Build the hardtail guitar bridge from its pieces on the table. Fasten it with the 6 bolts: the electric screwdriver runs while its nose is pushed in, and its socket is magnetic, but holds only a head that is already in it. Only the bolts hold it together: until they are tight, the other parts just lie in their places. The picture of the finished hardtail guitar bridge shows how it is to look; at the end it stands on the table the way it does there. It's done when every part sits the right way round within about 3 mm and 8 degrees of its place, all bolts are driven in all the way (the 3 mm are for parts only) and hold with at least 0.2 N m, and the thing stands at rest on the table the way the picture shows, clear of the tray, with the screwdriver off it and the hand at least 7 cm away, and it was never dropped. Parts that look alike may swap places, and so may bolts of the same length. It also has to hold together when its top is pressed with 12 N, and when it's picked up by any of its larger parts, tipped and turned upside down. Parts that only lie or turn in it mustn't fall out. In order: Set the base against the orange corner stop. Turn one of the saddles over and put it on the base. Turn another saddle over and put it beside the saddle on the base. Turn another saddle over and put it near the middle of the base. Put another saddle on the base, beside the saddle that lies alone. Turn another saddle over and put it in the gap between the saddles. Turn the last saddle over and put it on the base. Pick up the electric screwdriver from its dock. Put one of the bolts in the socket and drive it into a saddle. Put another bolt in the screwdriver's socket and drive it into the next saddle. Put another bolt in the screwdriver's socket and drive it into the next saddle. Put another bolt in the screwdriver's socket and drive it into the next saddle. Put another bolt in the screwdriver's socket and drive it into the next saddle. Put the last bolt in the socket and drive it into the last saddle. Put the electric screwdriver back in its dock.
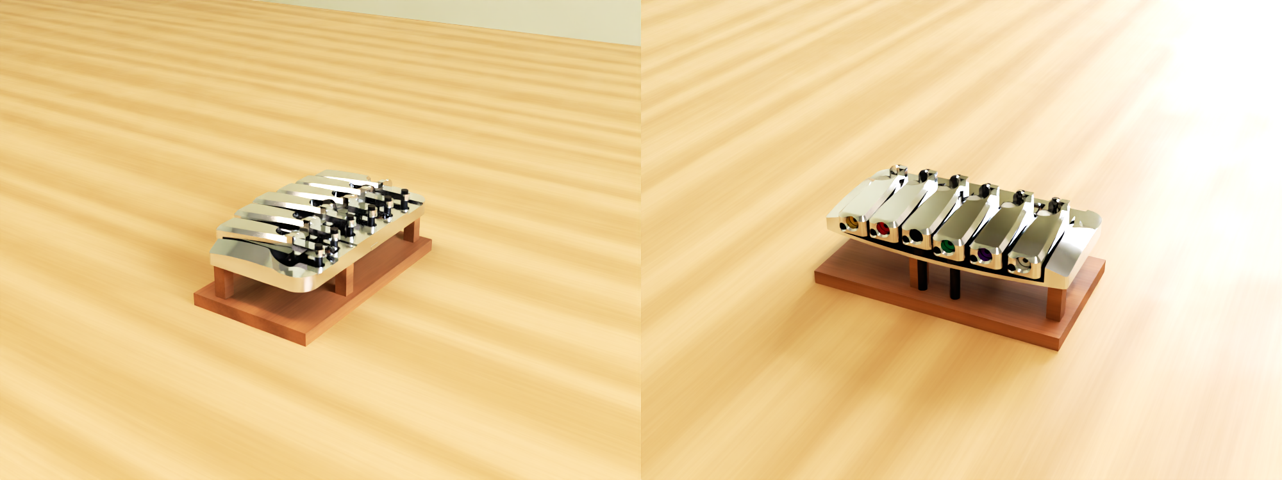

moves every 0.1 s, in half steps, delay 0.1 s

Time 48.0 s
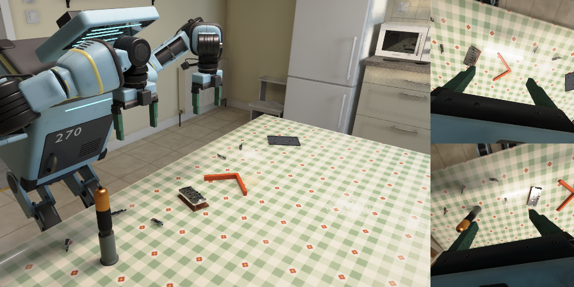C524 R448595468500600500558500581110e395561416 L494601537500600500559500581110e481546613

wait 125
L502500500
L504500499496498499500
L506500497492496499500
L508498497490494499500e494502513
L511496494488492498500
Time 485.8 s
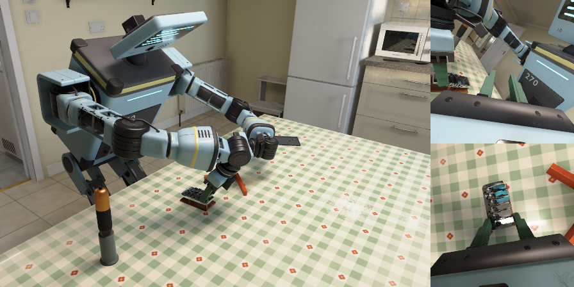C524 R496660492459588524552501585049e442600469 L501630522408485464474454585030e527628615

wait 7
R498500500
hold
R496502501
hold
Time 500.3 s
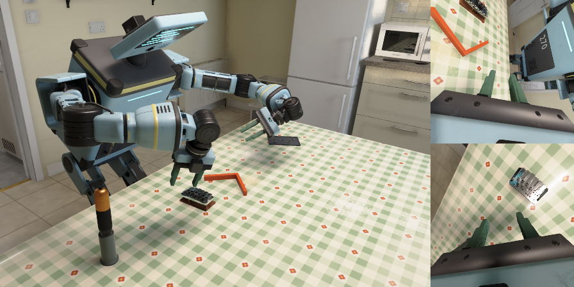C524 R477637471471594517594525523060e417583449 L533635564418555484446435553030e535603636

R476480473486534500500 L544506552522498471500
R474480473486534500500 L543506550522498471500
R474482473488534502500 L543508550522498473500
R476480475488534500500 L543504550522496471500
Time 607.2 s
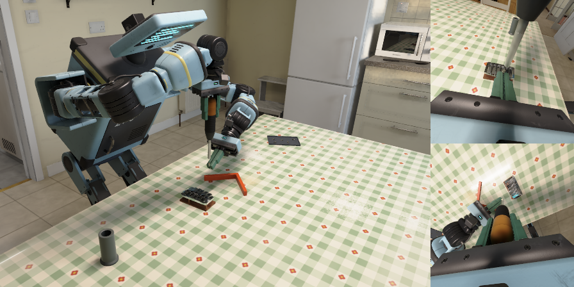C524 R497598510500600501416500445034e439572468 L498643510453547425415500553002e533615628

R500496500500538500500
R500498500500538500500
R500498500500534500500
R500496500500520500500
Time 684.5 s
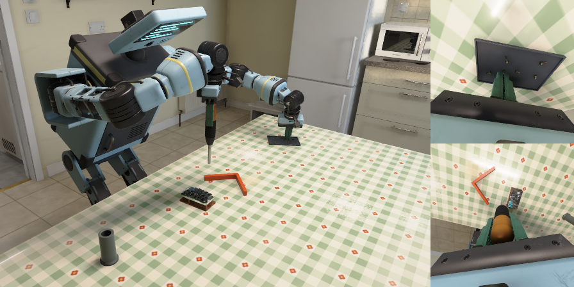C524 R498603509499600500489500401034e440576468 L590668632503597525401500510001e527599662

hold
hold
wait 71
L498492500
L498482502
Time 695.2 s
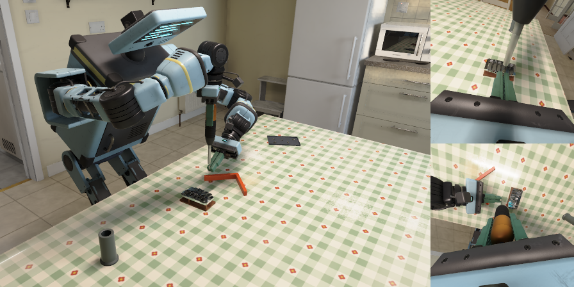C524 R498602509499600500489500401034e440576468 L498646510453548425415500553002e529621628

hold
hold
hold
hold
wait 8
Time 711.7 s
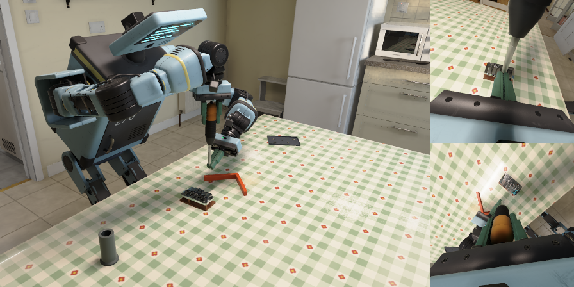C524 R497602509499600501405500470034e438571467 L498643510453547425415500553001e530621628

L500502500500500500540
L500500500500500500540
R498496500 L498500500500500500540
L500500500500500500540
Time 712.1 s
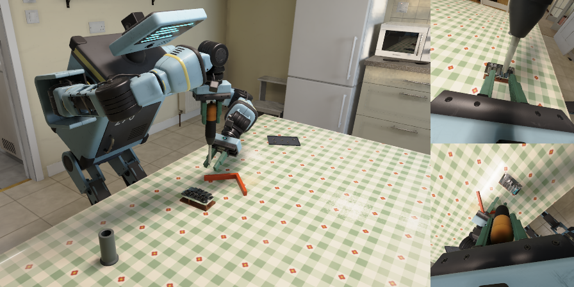C524 R497602509500600502405500470034e438571467 L498643510453547425415500553048e530621628

L500500500500500500540
R500498500 L500500500500500500540
L500500500500500500540
hold
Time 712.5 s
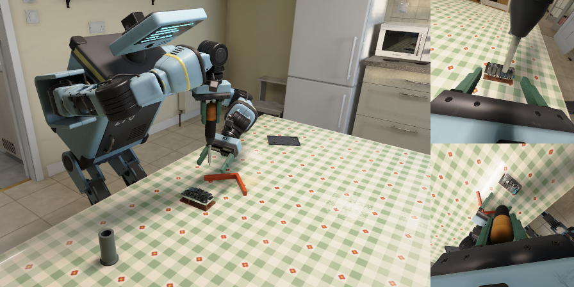C524 R497602509500600502405500470034e437571467 L498643510453547425415500553106e530621628

hold
hold
hold
R500500498
R499504494500496500500 L500502500
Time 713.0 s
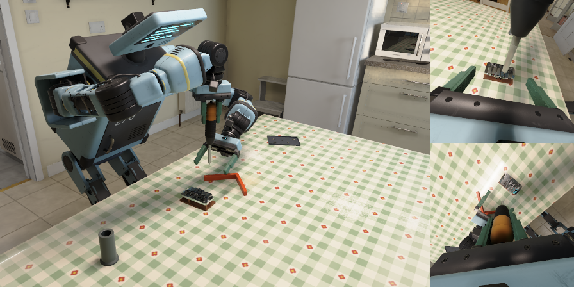C524 R497602509500600502405500470034e437571467 L498643510453547425415500553110e530621628

R498506488500490500500e489492491 L498504498
R497508482500484500500e482482490 L497508496
R495508480500476500500e481480491 L497512494
R497512480500468500500e484488490 L493516493
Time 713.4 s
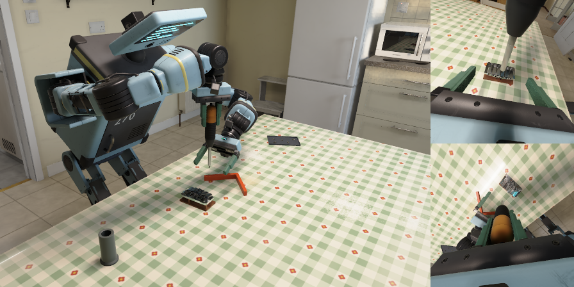C524 R497605506499600502408500461034e435569465 L497645509453547425415500553110e530623627

R499506480500464498500 L490512489500500498500
R497510478500464498500 L488516484502500498500
R497512478500464500500 L483522480
R497508478500464500500 L482520474502500500500
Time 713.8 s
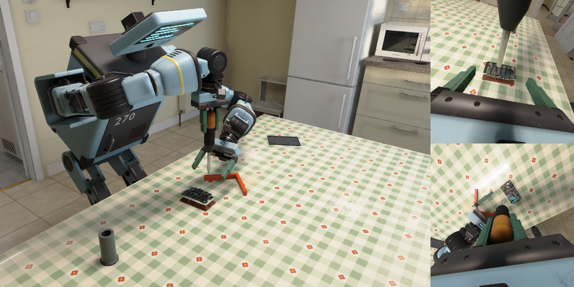C524 R497607501500600501423501436034e432570462 L495648506454548425415500553110e529624623

R497510478500464500500 L480522473
R497510478500464500500 L480524471502500498500
R497510478500464500500 L480526473
R499512478498464500500 L482524474502502498500
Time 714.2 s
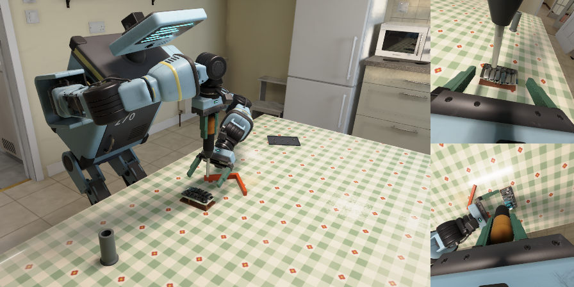C524 R496610497499600501441501419034e431573460 L491653500454549426415500553110e527626616

R499514480498464500500 L487524478
R499512480500464500500 L490522483
R497512480500464500500 L492522489
R497514480500464500500 L497518492
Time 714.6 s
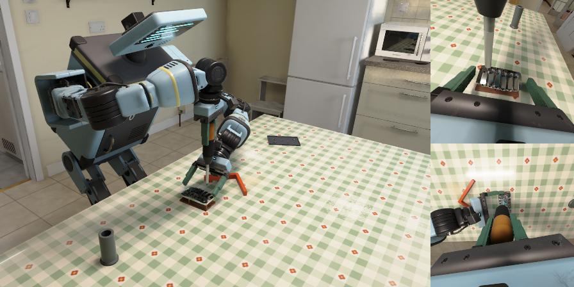C524 R496613492499600500468500405034e429576458 L488659495453550427416501554110e525629612

R499516482500466500500 L497516494
R500520484500474500500 L497512496
R498524488500482500500 L499510496
R497524494 L500506498
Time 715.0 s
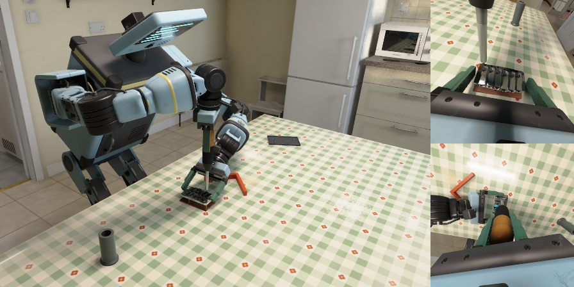C524 R496617488499600500487500401034e428579457 L488661494453550427416501554110e524630611

R498518500 L500504498
R500508502
hold
hold
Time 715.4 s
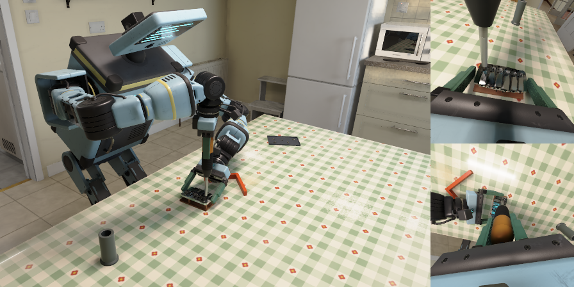C524 R496621488499600500489500401034e428580456 L488662494453550427416501554110e524631611

R498498500500498500500 L500500502502500500489
hold
hold
hold
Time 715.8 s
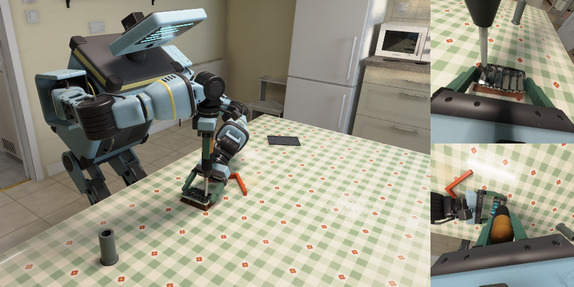C524 R496621488499600500490500400034e428580456 L488662494453551427416500554104e524630611

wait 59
R502498500
R504500501
R504502501
R502502502
R500502500
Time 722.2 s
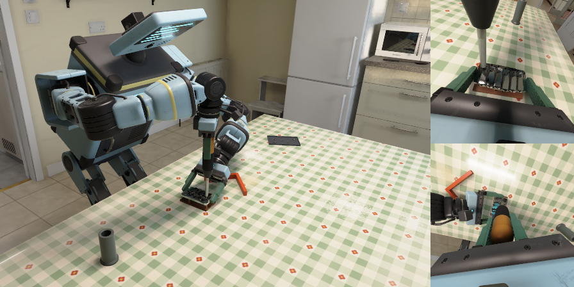C524 R496621488499600500490500400034e428581456 L488662494453551427416500554104e524630611

R500502500
R500502500
R500504500
R500498500
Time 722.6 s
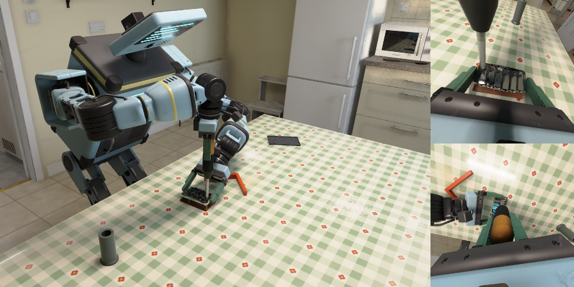C524 R497622488499600500490500400034e428581456 L488662494453551427416500554104e524630610

hold
hold
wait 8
R498500500
R498502500
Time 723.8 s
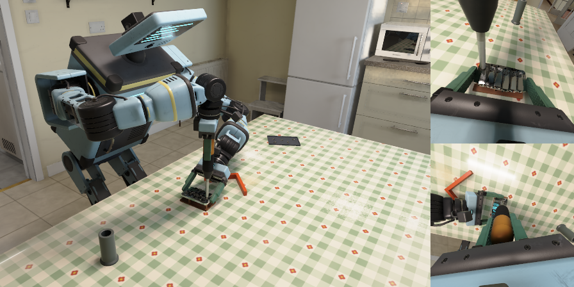C524 R497622488499600500490500400034e428581456 L488662494453551427416500554104e524630611

R498504500
R498502500
R500502498
R502502498
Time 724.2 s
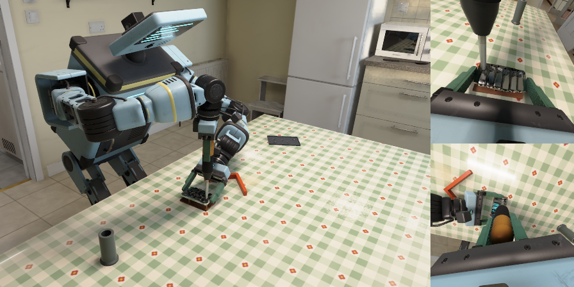C524 R496623488499600500490500400034e428582456 L488662494453551427416500554104e524630611

R502504500
R502504502
hold
R500502502
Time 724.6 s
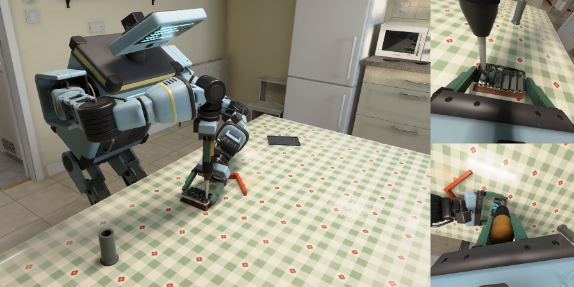C524 R496623488499600500490500400034e428582456 L488662494453551427416500554104e524630610

hold
R498502502
R498502500
hold
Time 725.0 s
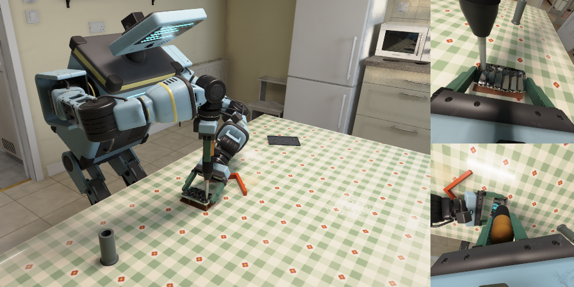C524 R496623488499600500490500400034e428582456 L488662494453551427416500554104e524630610

hold
R500502500
hold
R498502498
hold
R498502500
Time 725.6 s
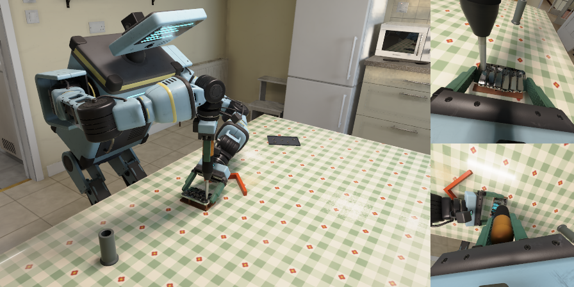C524 R496623488500600500490500400034e427582456 L488662494453551427416500554104e524630610

R498500500
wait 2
R500502500
hold
R502502500
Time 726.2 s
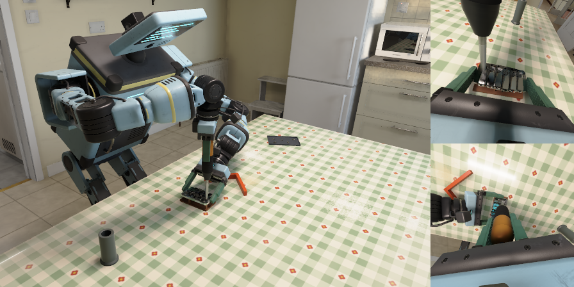C524 R496623488500600500490500400034e427582456 L488662494453551427416500554104e524630610

hold
R502500498
hold
hold
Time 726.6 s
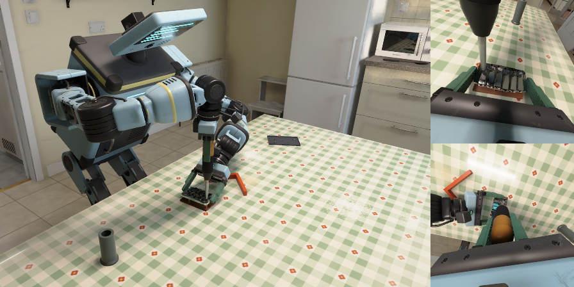C524 R496623488499600501490501401034e428582456 L488662494453551427416500554104e524630610

R500502500
hold
R498502502
hold
R498500500
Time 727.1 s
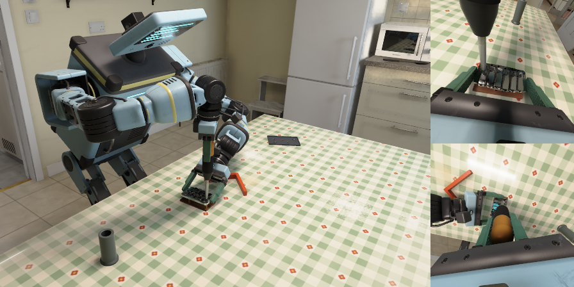C524 R496623488499600500490500400034e428582456 L488662494453551427416500554104e524630610

hold
hold
hold
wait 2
Re513558504
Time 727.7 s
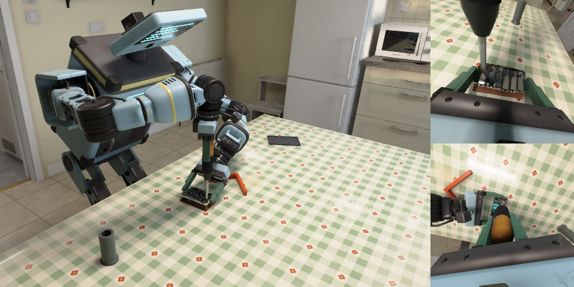C524 R496623488500600500490500400034e428582456 L488662494453551427416500554104e524630610

hold
hold
hold
hold
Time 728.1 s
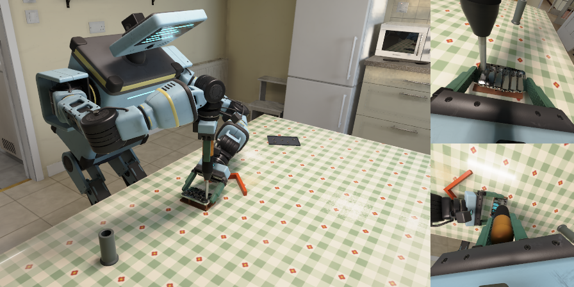C524 R496623488499600500490500400034e429589456 L488662494453551427416500554104e524631610

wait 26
R500502500
R500508500
R500510498
R498510498
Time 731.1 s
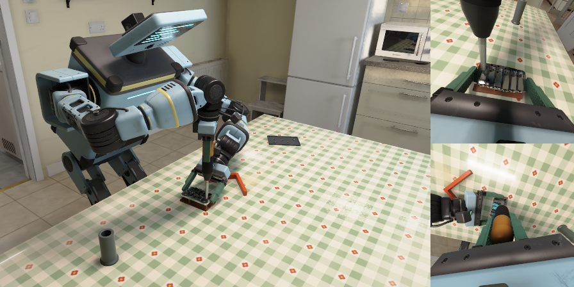C524 R496624488499600500490500400034e429589456 L488662494453551427416500554104e524631610

hold
R500510500
R500510500
R500512500
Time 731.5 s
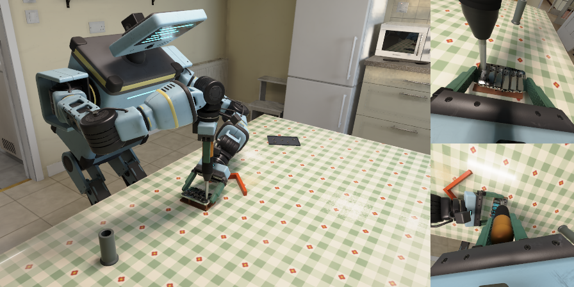C524 R496624488500600500490500400034e429590456 L488662494453551427416500554104e524631610

hold
R500512500
hold
hold
